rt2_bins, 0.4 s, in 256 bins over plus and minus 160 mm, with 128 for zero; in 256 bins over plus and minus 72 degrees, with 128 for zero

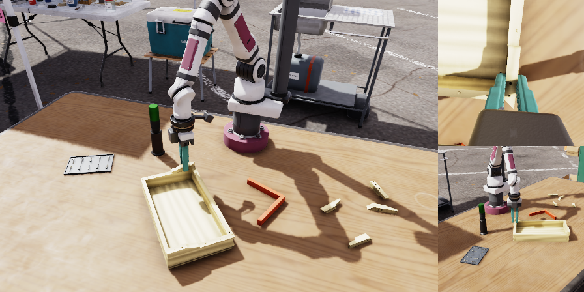R 293 -129 62, 0 -1 -100, -77 -63 1, 13. Camera 1044 201 688, -79 -23 -56, -29 96 2

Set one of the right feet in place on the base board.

0 128 128 128 128 128 128 178
